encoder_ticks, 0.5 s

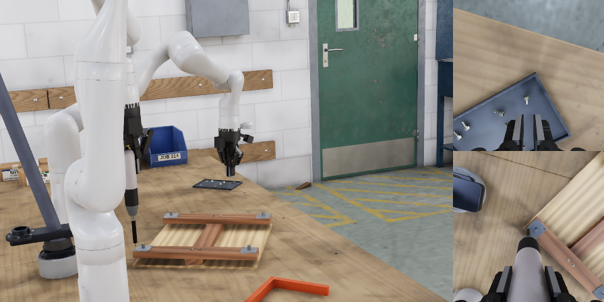R joints 18 8 -55 113 7 62 30, 176 -48 249, 0 1 -100, 97 26 0, 32. L joints 3 62 50 69 -45 71 31, 624 525 57, -4 -2 -100, 27 -96 0, 10. Camera -75 -1509 584, 31 93 -21, 94 -33 -5
2247,2137,1425,3338,2129,2750,2385,32,2080,2749,2617,2830,1537,2860,2396,10

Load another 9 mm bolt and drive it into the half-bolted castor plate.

2253,2141,1425,3333,2134,2758,2378,0,2079,2762,2610,2836,1528,2838,2395,10
